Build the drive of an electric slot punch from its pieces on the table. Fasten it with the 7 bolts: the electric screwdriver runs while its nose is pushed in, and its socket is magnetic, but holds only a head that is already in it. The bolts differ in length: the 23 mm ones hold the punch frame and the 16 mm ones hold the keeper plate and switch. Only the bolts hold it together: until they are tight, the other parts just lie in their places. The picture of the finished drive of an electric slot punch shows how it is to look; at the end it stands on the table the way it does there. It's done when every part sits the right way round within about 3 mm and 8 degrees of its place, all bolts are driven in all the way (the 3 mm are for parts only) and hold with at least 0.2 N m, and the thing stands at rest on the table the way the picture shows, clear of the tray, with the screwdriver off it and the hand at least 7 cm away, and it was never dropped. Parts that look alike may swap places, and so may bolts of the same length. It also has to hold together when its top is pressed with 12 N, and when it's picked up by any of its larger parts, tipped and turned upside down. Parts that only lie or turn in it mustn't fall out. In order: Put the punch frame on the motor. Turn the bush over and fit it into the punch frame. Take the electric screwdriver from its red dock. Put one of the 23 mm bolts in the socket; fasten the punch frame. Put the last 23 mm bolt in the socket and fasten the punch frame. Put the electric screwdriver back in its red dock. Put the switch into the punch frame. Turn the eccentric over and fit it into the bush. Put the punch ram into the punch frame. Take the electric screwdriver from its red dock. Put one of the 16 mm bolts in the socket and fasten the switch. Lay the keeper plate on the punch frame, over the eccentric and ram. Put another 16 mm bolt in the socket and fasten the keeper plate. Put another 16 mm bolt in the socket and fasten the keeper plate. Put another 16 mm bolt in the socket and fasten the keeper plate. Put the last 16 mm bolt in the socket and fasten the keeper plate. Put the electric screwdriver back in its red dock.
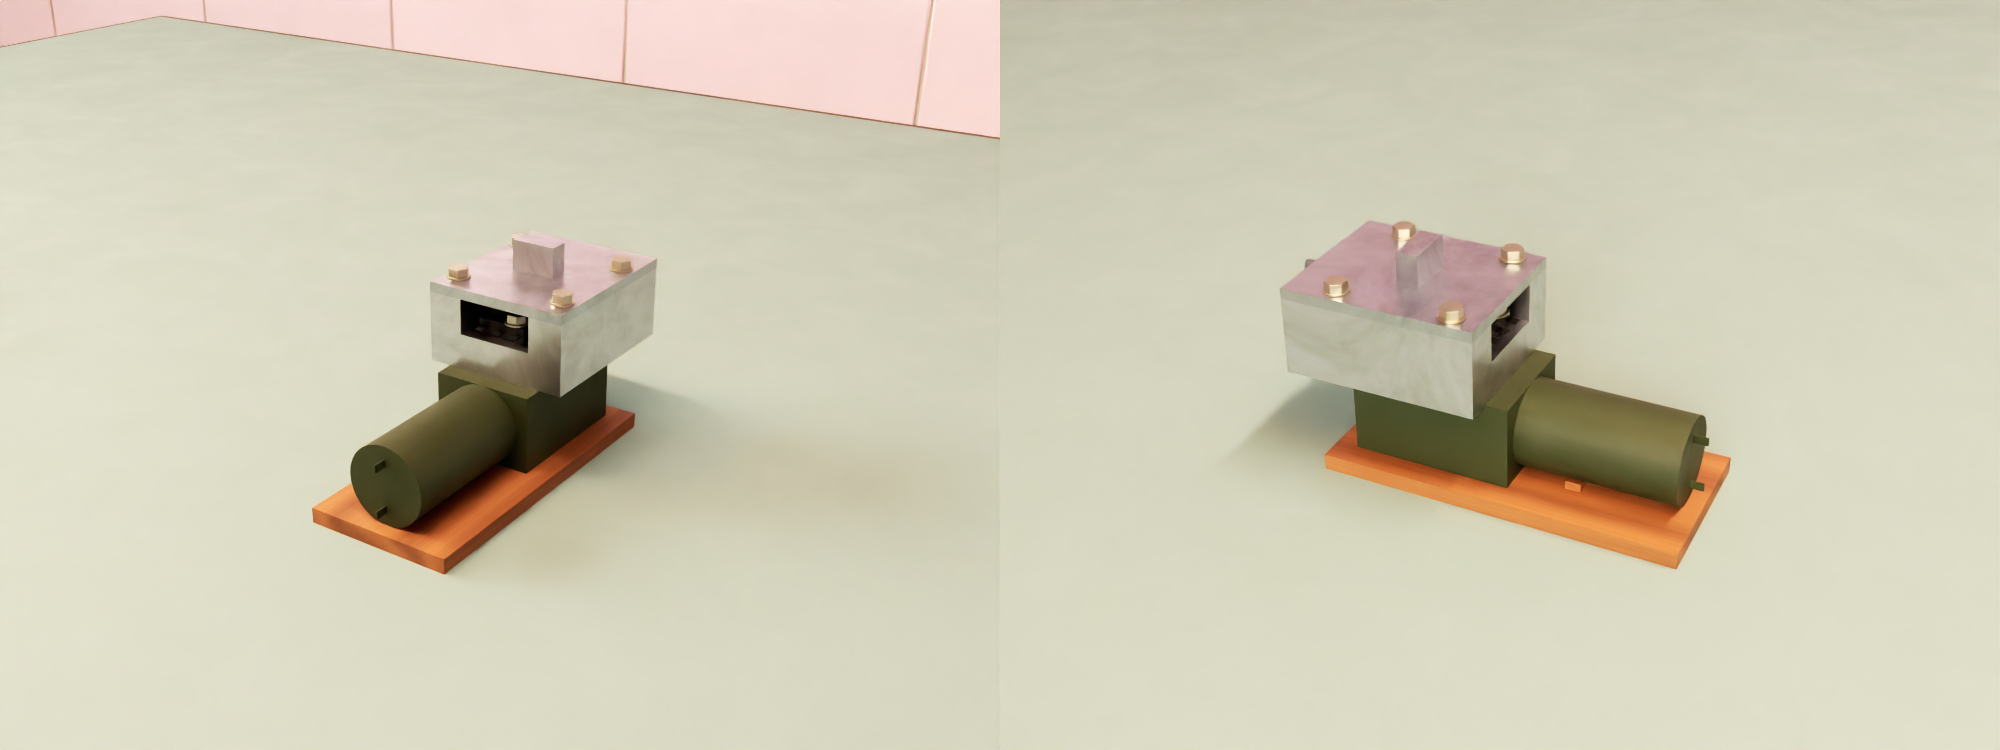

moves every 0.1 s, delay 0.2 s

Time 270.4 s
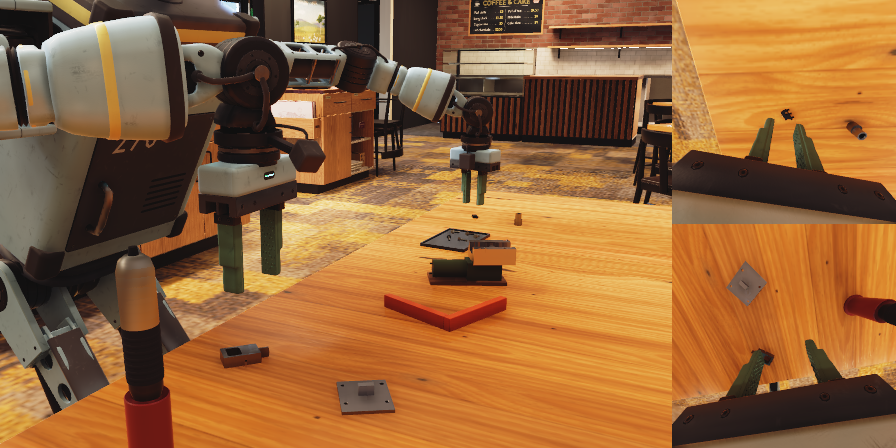C514 R477556421500600500453500412058e405505393 L581583642500600500578500437028e508502642

L503508501500467500500
L502508500500472500500
L501509500500482500500
L501511499500493500500
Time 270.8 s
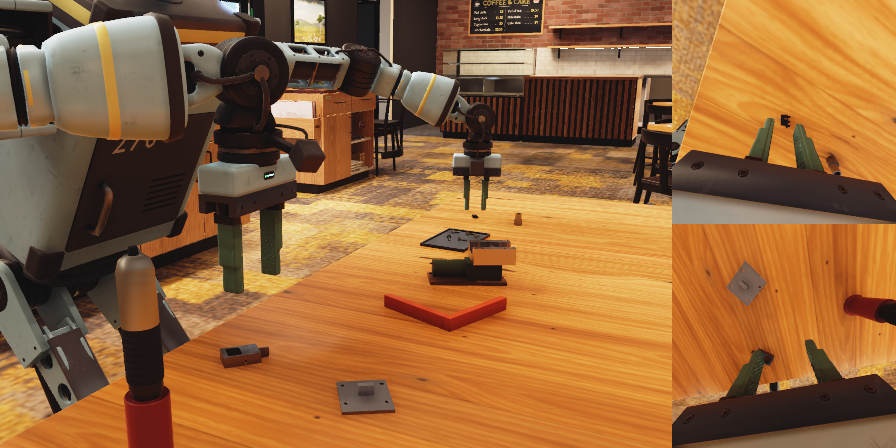C514 R477556421500600500453500412058e405505393 L583587642500600500600500491028e510504639

L500510500
L500506500500500500497
hold
L501501500500500499497
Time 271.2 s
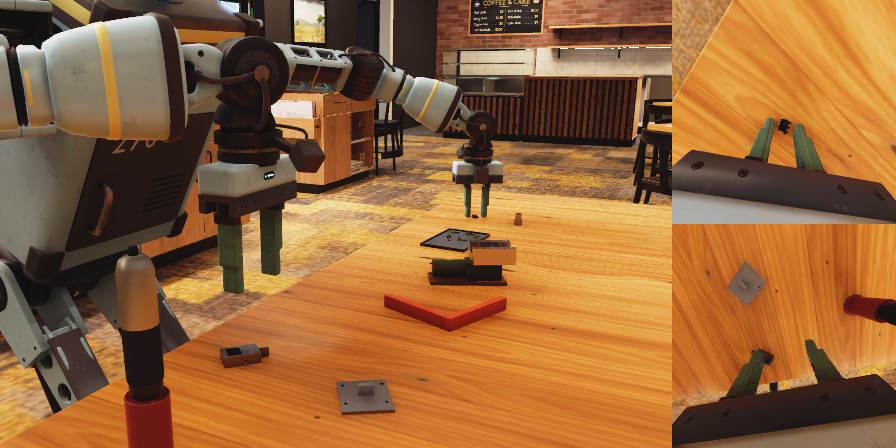C514 R477557421500600500453500412058e405505393 L583591642500600500600500503028e511506638

hold
L501501500500500500497
L500501500
L500501500500501500497
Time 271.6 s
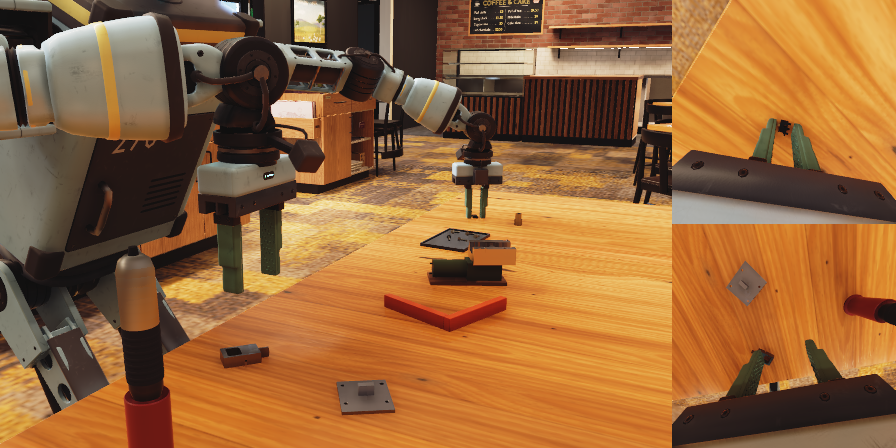C514 R477556421500600500453500412058e405505393 L583591642501600500600499503022e511506638

hold
L501501500500500500497
hold
hold
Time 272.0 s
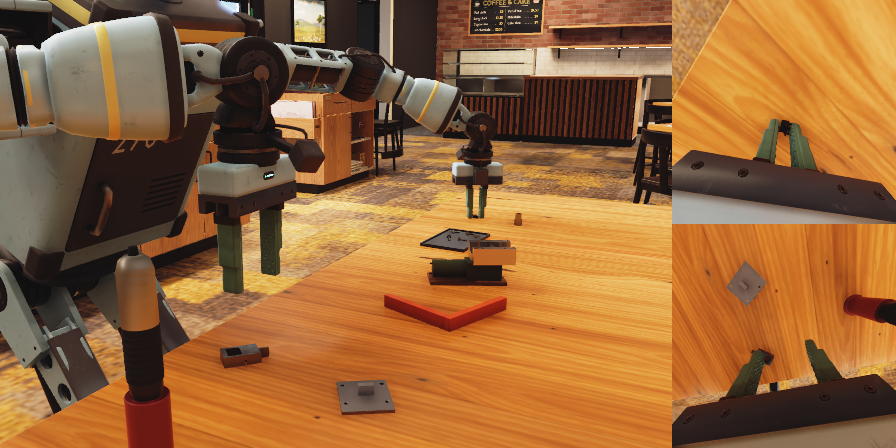C514 R477556421500600500453500412058e405505393 L583592642500600500600500502017e512506637

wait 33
L500498500
L501494500
L500486501
L499480498500502499500
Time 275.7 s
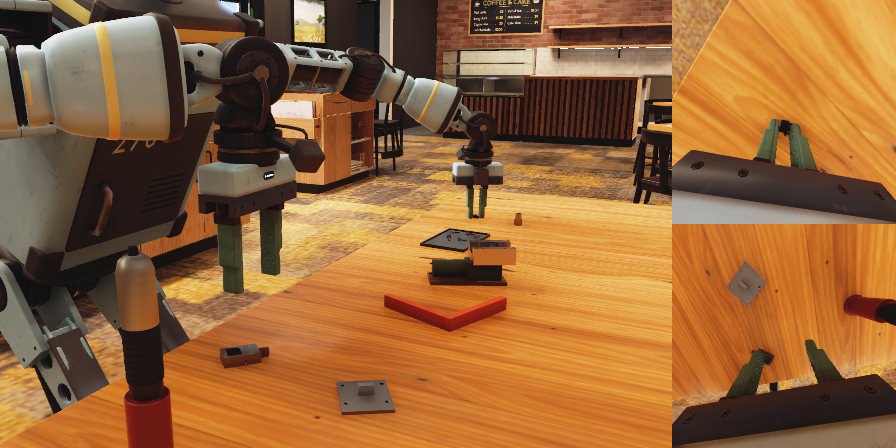C514 R477557421500600500453500412058e405505393 L583591642500600500600500503016e511506638

L497481486500512500500
L495485471500523500500
L494490459500532500500
L492494453500537500500
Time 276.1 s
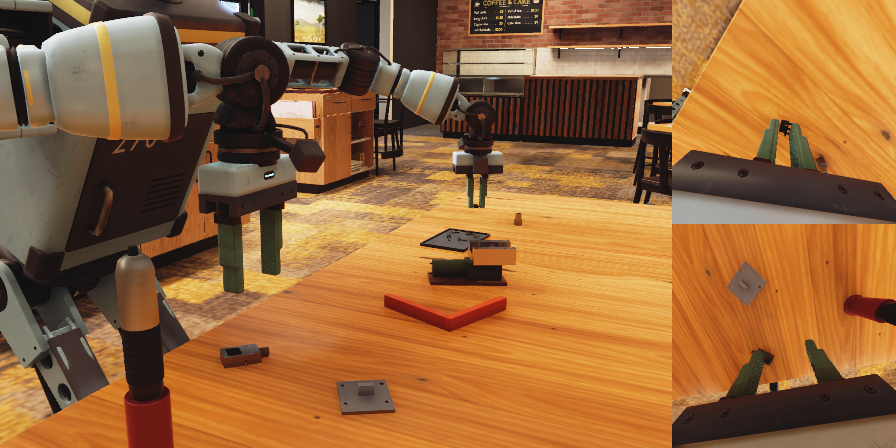C514 R477556421500600500453500412058e405505393 L582583638500600500599500490016e508502642

L491496450500539500500e503493497
L491495449500539500500
L491495448500540500500
L490495449500539501500
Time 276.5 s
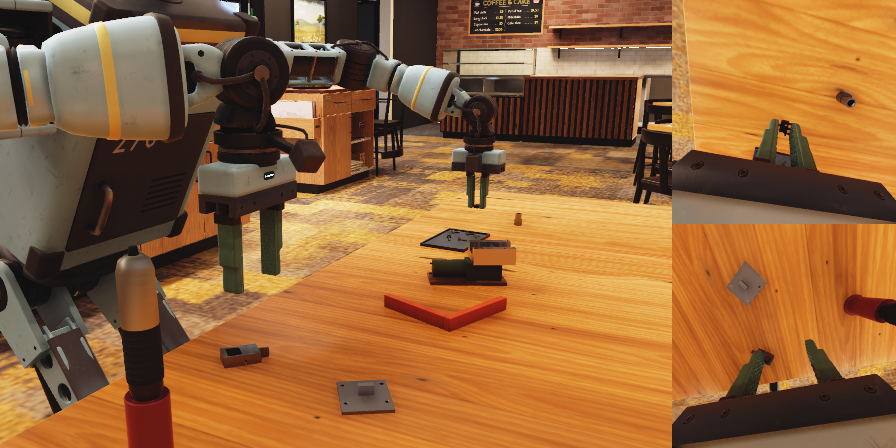C514 R477556421500600500453500412058e405504394 L578580617501600500579499438016e509499641

L491495450500539501500
L491495450499539500500e513494484
L491495450499540500500
L491494450500540500500
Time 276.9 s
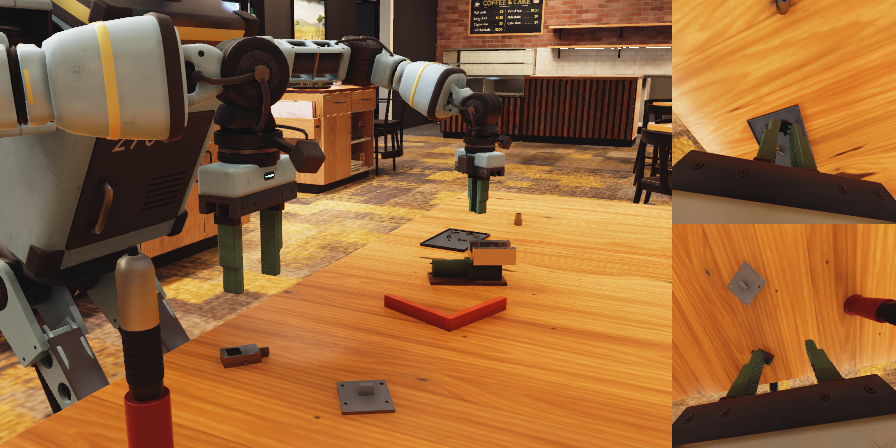C514 R477557421500600500453500412058e405504394 L574578595500600500529500404016e513498635

L491494448500539500500
L492494446500539500500
L491495447500539500500e516495470
L489498449500539500500
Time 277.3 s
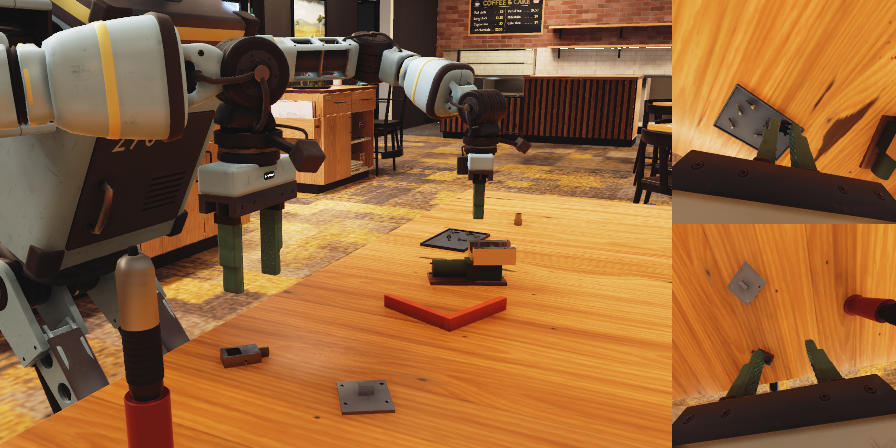C514 R477556421500600500453500412058e405504394 L570576575501600500476500403016e518496628

L490498450499539500500
L491498450499539500500
L492499450500539500500e512498462
L492499450500538500500
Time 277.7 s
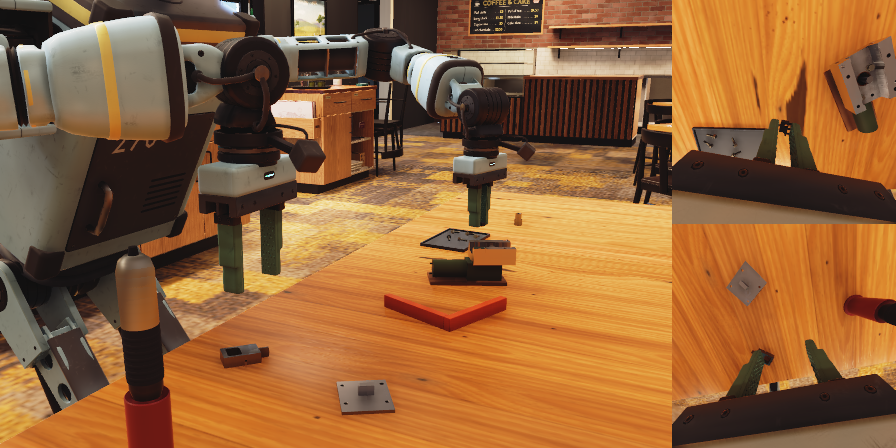C514 R477556421500600500453500412058e405505393 L565574549501600499420500440016e526496611

L492498455500534500500
L493497464500528500500
L495499478500518500500
L497499489499510500500
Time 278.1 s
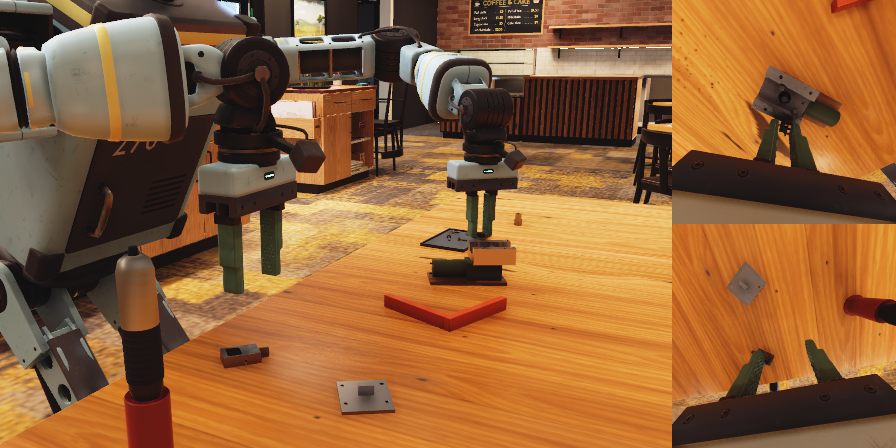C514 R477556421500600500453500412058e405505393 L561574531500600499401500485016e529495598

L499499496
L499500499500501500500
hold
L500500500
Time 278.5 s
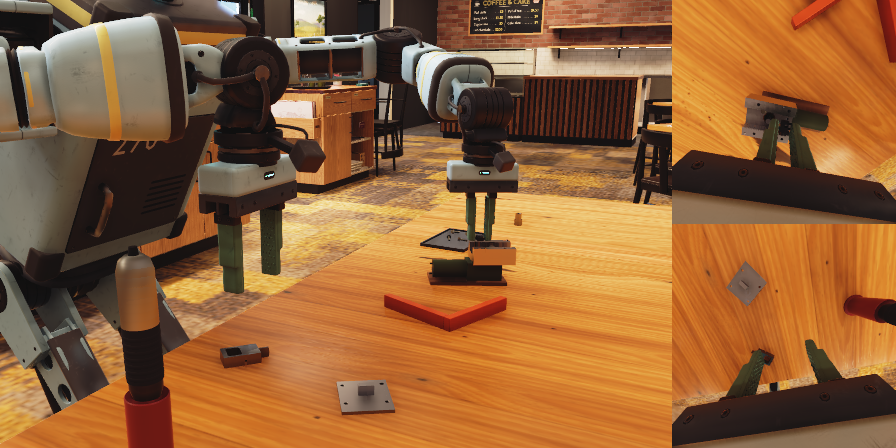C514 R477556421500600500453500412058e405505393 L560573524500600499400500504016e530496593

hold
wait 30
L499501500
L499502500
L498504500
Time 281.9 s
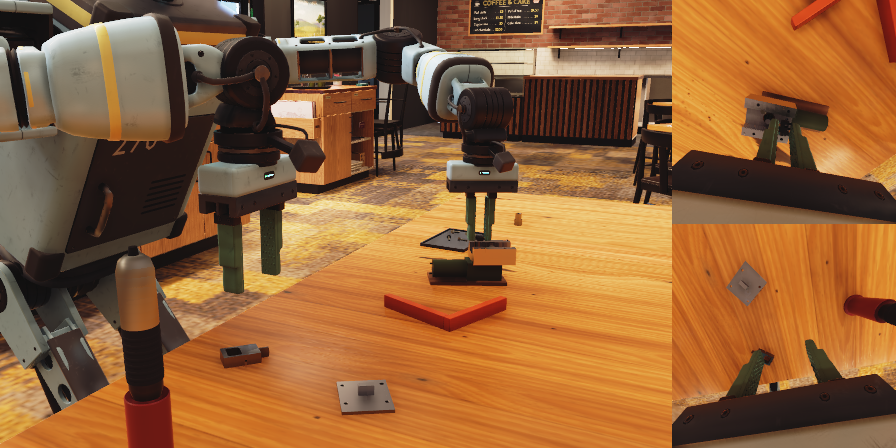C514 R477556421500600500453500412058e405505393 L560573524500600499400500504016e530496593

L497506500
L498508500
L500508501
L501508501
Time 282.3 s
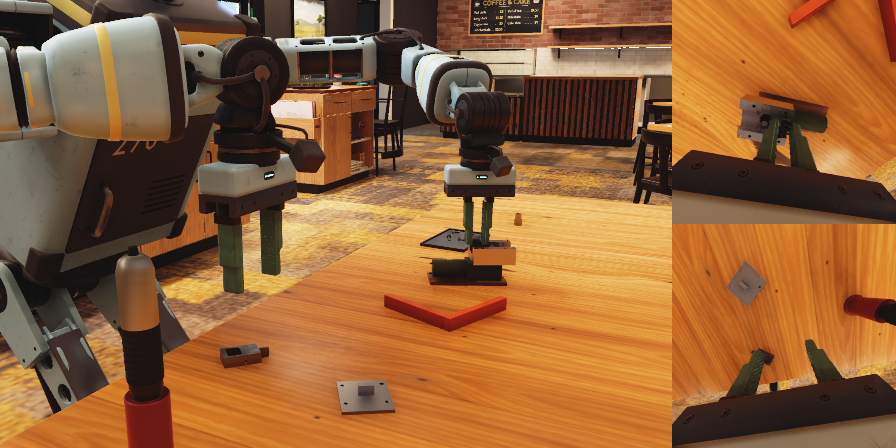C514 R477556421500600500453500412058e405505393 L558576524500600499400500504016e530497593

L501507501
L500505500
hold
L500501500
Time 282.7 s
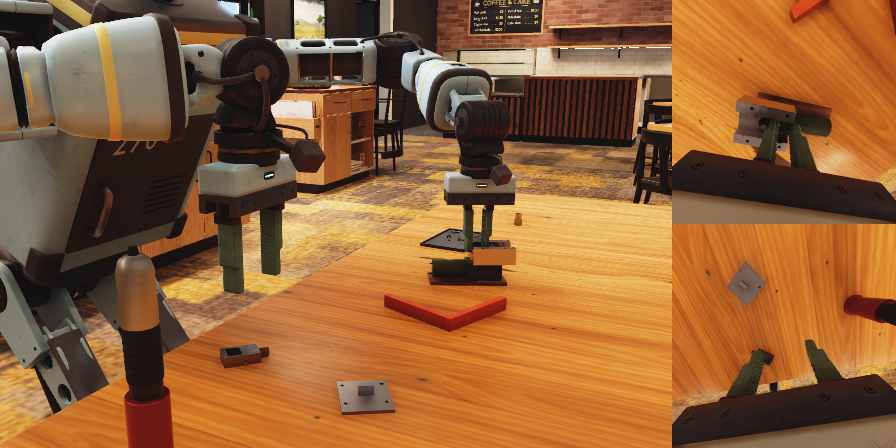C514 R477556421500600500453500412058e405505393 L559579525500600499400500504016e530498592

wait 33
L500500500
L500499500
hold
hold
L499500501
hold
hold
hold
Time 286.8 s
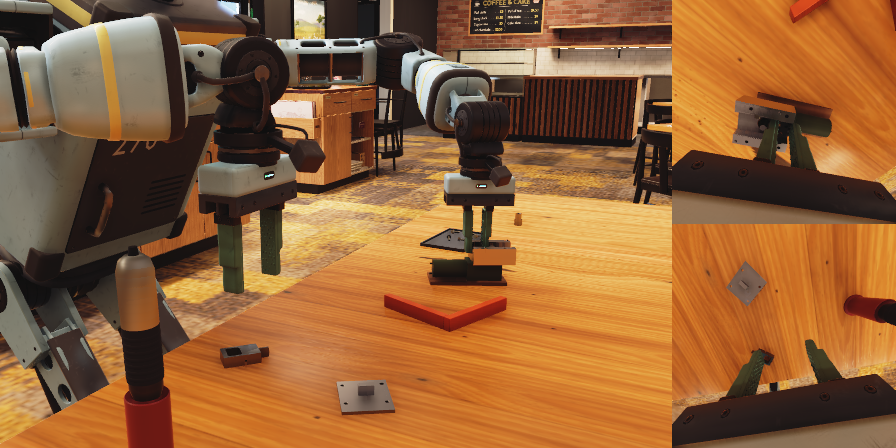C514 R477556421500600500453500412058e405505393 L558579525500600499400500504016e530499593

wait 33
L500500500500500500505
hold
hold
hold
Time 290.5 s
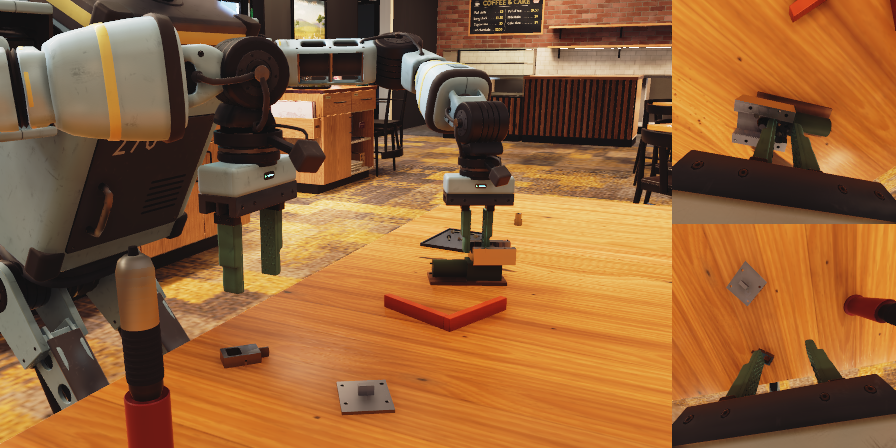C514 R477556421500600500453500412058e405505393 L559579525500600499400500504021e530499593

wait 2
L500499500
L500496500
L500491500
L500486500
L501482500e499488501
L503480503500504500500
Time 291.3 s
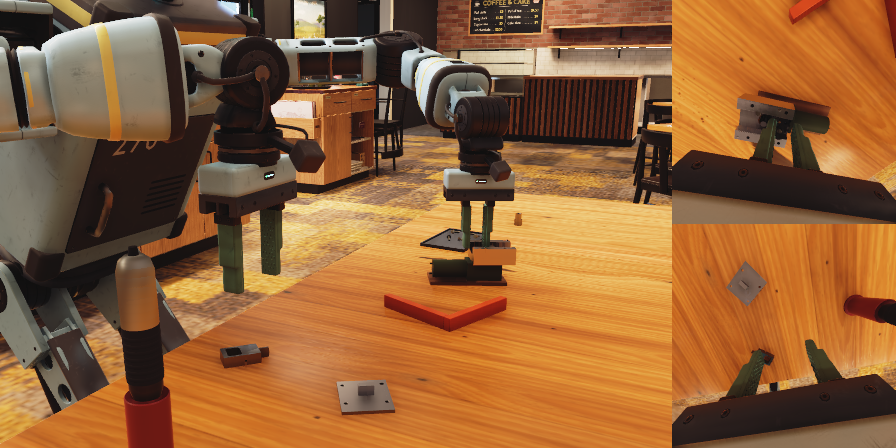C514 R477556421500600500453500412058e405505393 L559576525500600499400500504021e530498593

L505480508500512500519
L507486515501521500500
L511490521500530500500
L514497523500536500500
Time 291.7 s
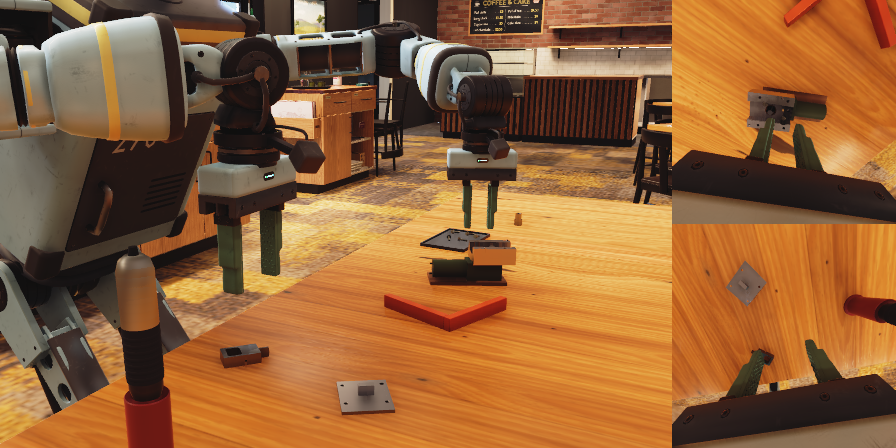C514 R477557421500600500453500412058e405505393 L561567528501600499402501522040e529493597

L515504524500537500500
L516509525501538500500
L516514525501538500500
L514517523500534500500e498507508
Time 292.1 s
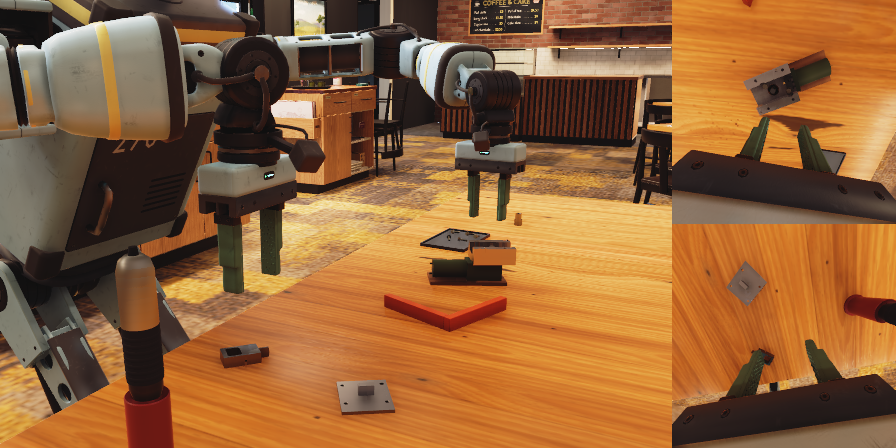C514 R477557421500600500453500412058e405505393 L567568539500600499429501570040e528495603

L512518520500529500500
L509515513500521500500
L504512507500513500500
L502503502500506500500
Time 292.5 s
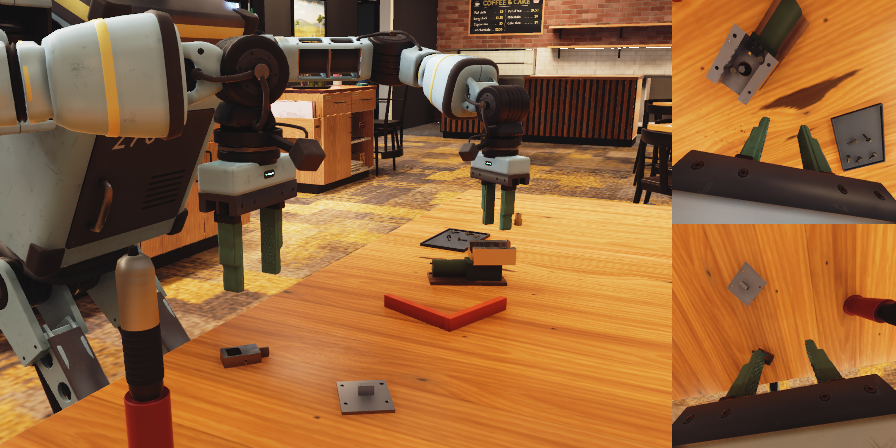C514 R477557421499600500453500412058e405504394 L573575547500600499465500594040e527499606

L500501501
L500500500
hold
hold
hold
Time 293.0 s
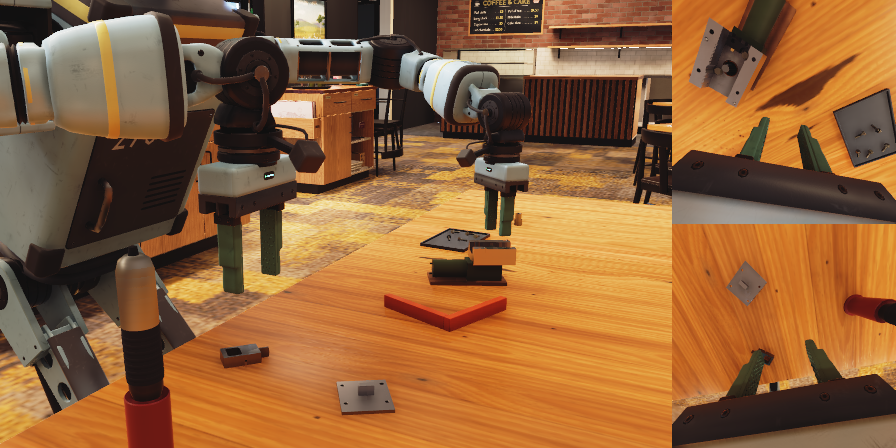C514 R477557421500600500453500412058e405504394 L573576548500600499470500595040e527499606

B500502500
B500506500
B499510500
B499513500
B499516500
B499520500
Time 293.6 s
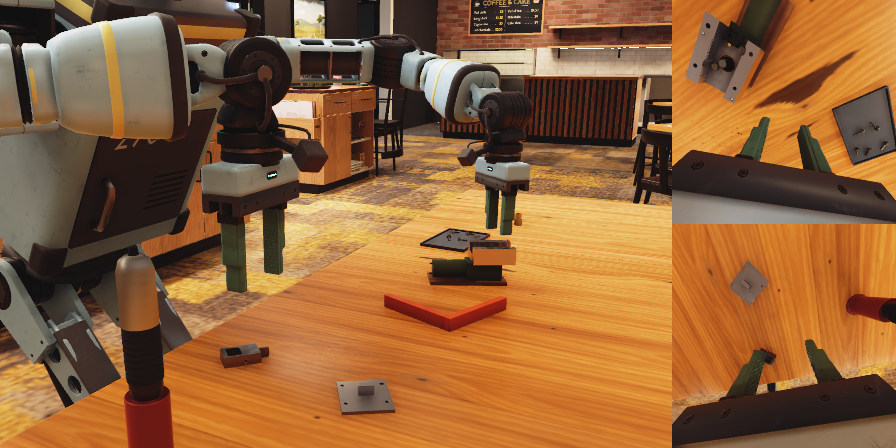C514 R478557424500600500453500412058e406504397 L575576551500600499470500595040e529499610

B498523499
B498526499
B498528500
B498530500
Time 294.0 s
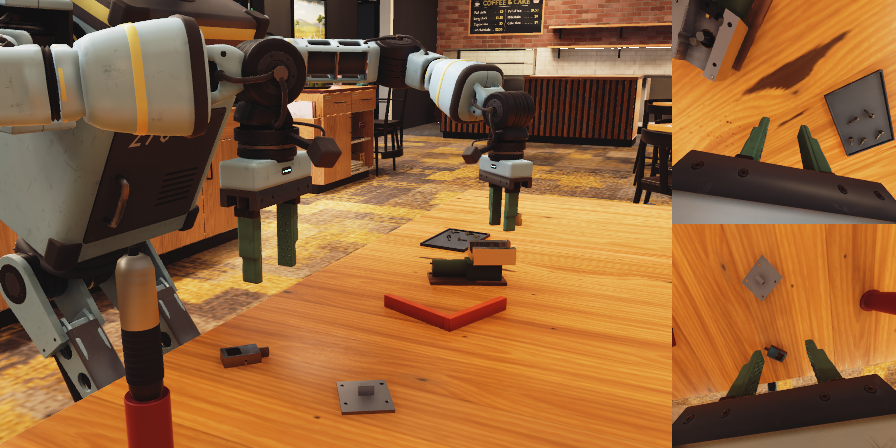C514 R481557430500600500453500412058e409504403 L578576557500600500470500595040e532499616

B498533500
B498535500
B497536500
B497537499
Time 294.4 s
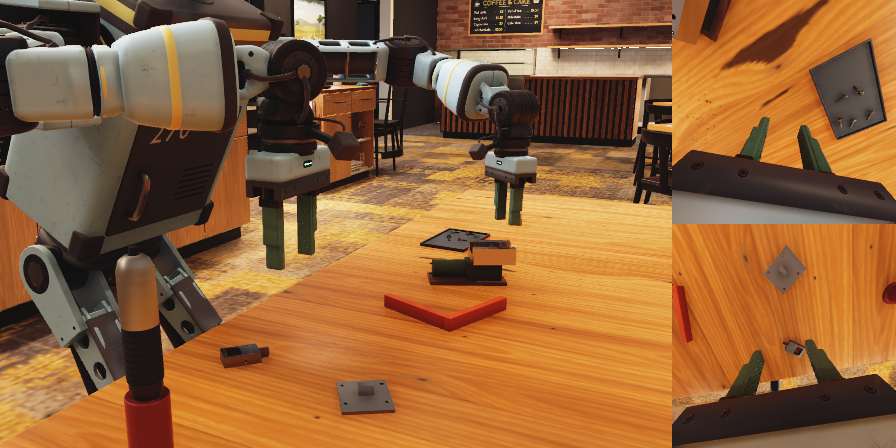C514 R488557444500600500453500412058e416504419 L584576571500600499470500595040e539499632

B497537499
B497538499
B498538500
B498537500
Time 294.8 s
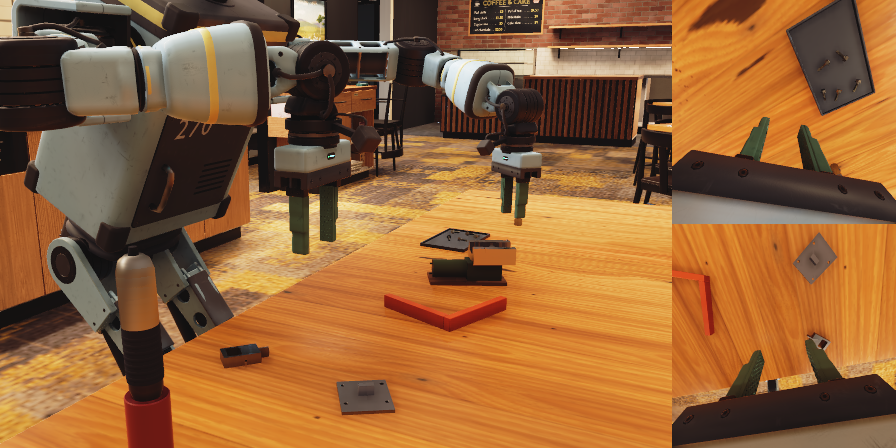C514 R494557460500600500452500412058e423504435 L591576586500600499471501596040e546499647

B497537500
B497536499
B498534499
B498532500
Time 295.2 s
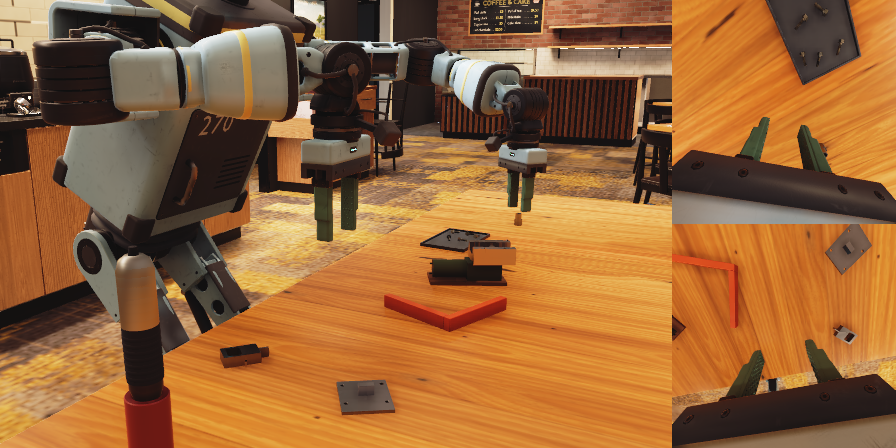C514 R501557475500600500452500412058e429504450 L598576601500600499471500596040e553499662

B498530500
B498528500
B498526500
B498522500
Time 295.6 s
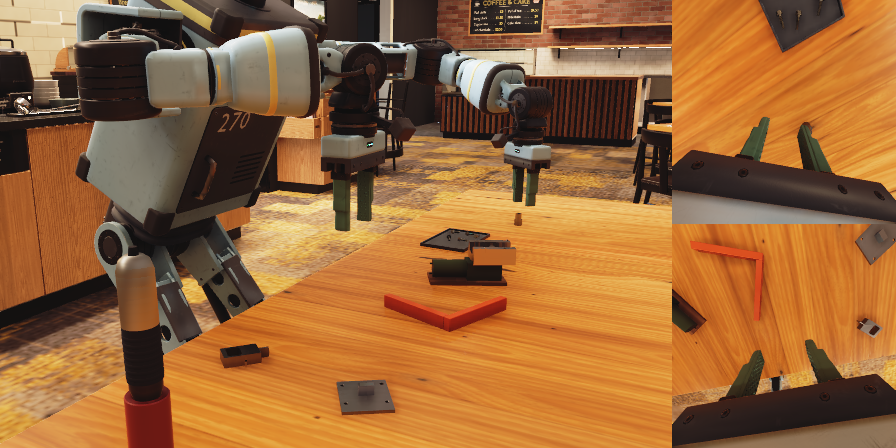C514 R507557487500600500452500412058e435504462 L604576614500600499471501596040e558499674

B499519499
B499516499
B499512500
B499509500
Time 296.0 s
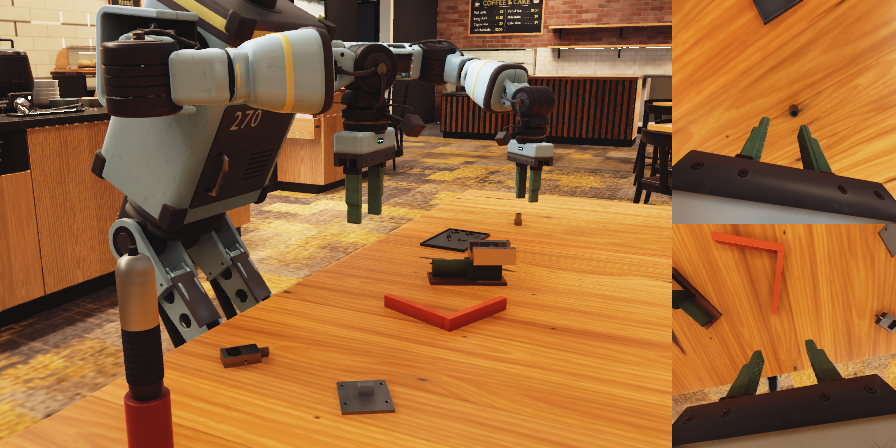C514 R510556496500600500452500412058e438504470 L608576622500600499471501596040e562499682

B500505500
hold
hold
hold
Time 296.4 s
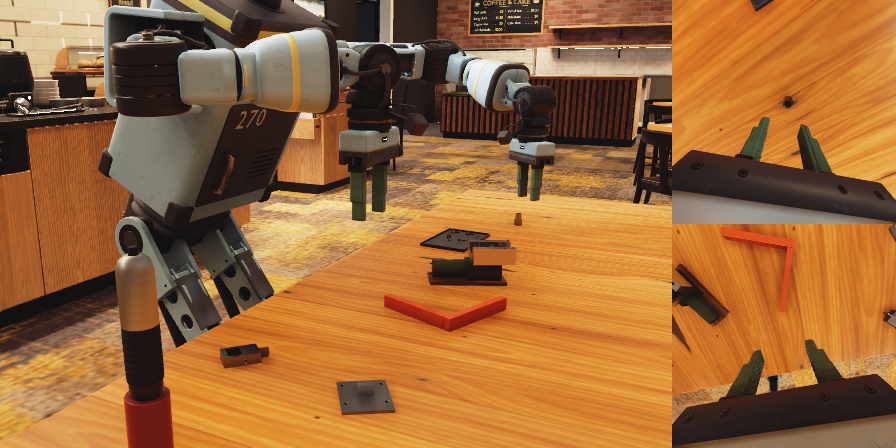C514 R512556499500600500452500412058e439504472 L609576626500600499471501596040e563499684

hold
hold
hold
hold
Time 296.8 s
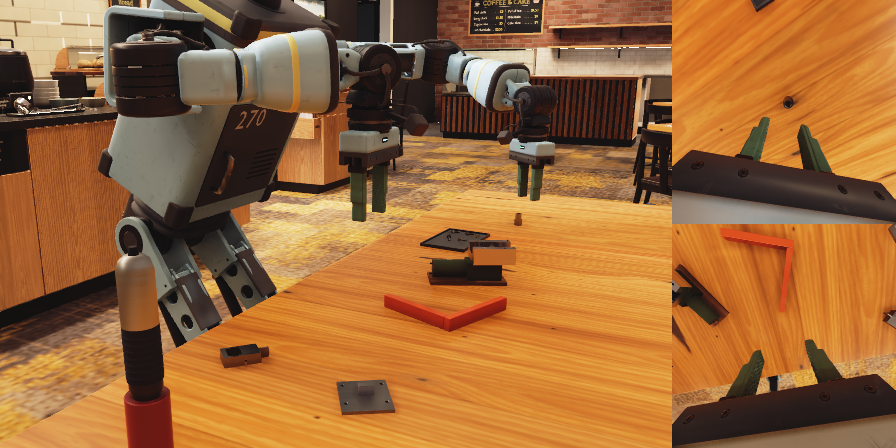C514 R512556499500600500452500412058e440504472 L609576625500600499471501596040e563499684

hold
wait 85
L500501500500500500492
L499502499
L496504498
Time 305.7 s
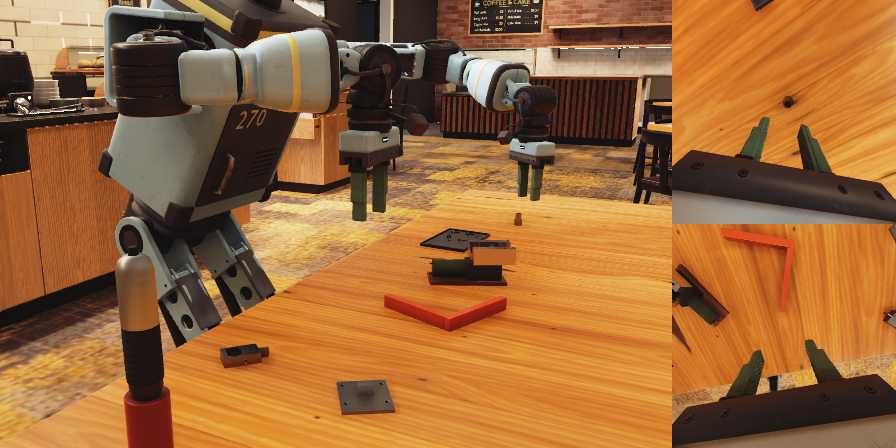C514 R512556499500600500452500412058e440504472 L609576625500600499471501596036e563499684

L491508497
L489513498
L490516498
L492517499
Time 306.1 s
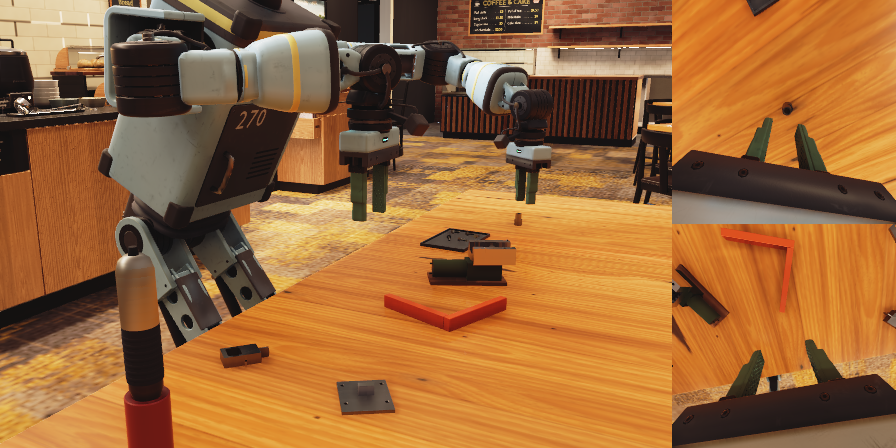C514 R512556499500600500452500412058e440504472 L606579624500600499471501596032e563500684

L496515500
L499511500
L500506499
L500503499
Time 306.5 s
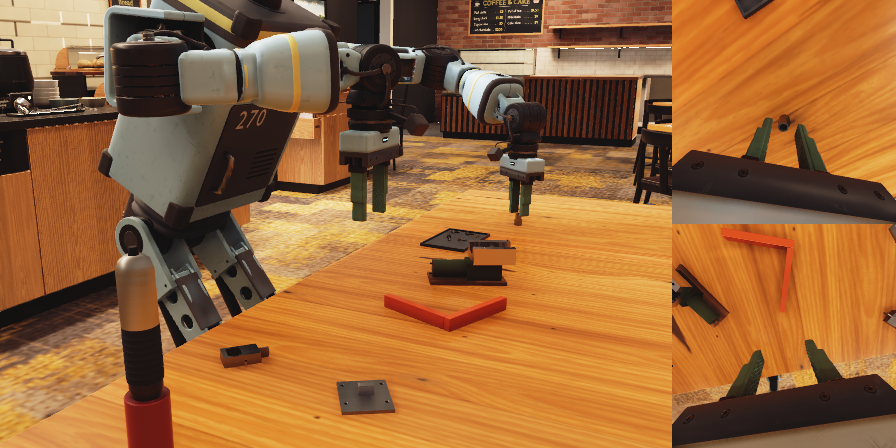C514 R512556499500600500452500412058e440504472 L604586624500600499471500596032e563503684

L500501500
hold
L500500500500500500468
hold
